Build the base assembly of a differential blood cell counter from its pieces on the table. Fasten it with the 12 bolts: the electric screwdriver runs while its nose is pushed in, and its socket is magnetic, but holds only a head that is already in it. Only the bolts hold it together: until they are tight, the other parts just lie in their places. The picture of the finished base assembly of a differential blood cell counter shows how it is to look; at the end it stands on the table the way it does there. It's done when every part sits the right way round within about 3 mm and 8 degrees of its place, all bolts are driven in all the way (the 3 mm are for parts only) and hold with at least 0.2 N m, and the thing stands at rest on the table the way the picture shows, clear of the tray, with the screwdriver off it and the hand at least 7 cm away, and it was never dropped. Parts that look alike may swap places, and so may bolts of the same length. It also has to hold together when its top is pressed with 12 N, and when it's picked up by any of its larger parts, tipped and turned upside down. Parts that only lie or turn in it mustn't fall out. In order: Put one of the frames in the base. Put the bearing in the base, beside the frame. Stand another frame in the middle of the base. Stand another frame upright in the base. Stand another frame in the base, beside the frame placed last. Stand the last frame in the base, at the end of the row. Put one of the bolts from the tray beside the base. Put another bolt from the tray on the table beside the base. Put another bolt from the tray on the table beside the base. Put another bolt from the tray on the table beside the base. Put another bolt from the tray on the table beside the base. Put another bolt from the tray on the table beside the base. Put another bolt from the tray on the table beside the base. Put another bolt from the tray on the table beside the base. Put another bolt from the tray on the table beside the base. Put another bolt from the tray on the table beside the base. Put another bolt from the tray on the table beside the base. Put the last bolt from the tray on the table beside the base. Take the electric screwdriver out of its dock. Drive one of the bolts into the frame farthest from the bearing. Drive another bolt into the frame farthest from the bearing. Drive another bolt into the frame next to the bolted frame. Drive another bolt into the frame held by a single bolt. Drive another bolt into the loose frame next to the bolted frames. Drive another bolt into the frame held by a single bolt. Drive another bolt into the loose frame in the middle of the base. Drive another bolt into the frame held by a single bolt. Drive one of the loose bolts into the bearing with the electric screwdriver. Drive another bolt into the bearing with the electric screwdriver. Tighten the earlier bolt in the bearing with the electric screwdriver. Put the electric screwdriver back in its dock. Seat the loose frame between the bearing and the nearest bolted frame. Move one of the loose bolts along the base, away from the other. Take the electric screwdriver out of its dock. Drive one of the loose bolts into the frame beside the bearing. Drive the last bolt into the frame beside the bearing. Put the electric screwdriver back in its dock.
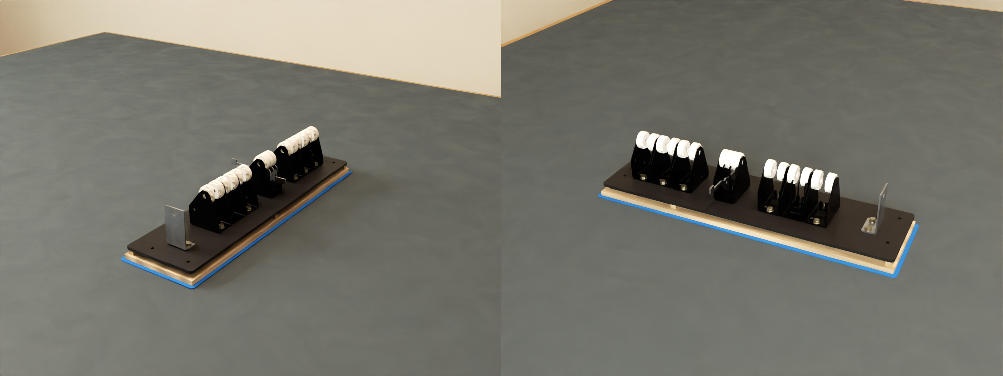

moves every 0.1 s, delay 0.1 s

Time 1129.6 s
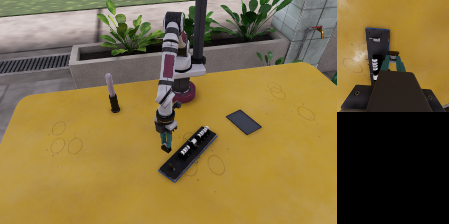C543 R498694411498600501425498566018

R531509476500499500500
R520519487
R507523496
R501516500
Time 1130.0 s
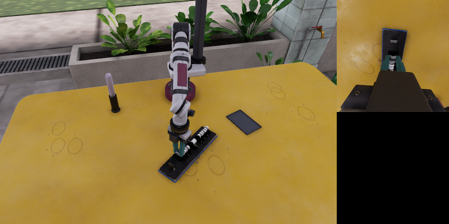C543 R507699405498600501424497565018

R500506501
hold
hold
hold
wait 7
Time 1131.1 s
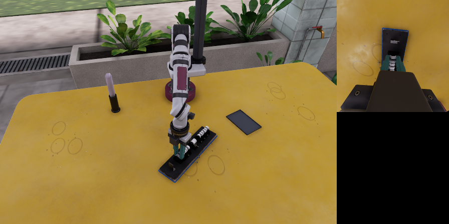C543 R507702405498600501424498565018

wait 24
R501502502
R502504504
R502504503
R501503502
R500503501
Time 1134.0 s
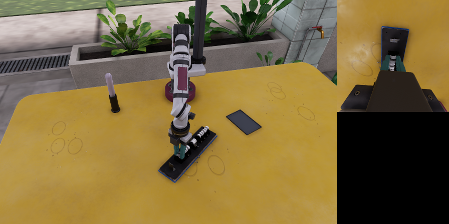C543 R507704406498600501424498565018

R500502500
hold
hold
R500500500
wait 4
